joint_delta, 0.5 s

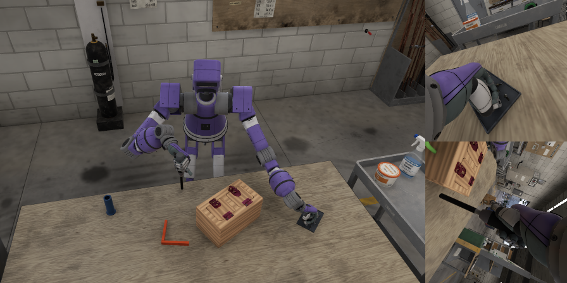R joints 76 39 -28 128 41 -71 -52, 570 -118 378, 93 -16 -33, 15 99 -7, 0, tips 65 96 78, 21 30 73, 6 27 61, -11 24 59. L joints 63 26 2 50 -21 -85 110, 535 551 -3, 24 15 -96, 50 -87 -1, 0, tips 18 -40 105, 19 -54 107, 6 -45 64, -10 -43 57. Torso joints 417. Base. Camera 1537 -10 1386, -76 3 -64, 1 100 3

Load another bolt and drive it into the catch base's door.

R502500500500503497501500t499499502i501500496m499502498r501502495 L495506504536505475480500t500498499i501501499m500500500r500500500 B500500500
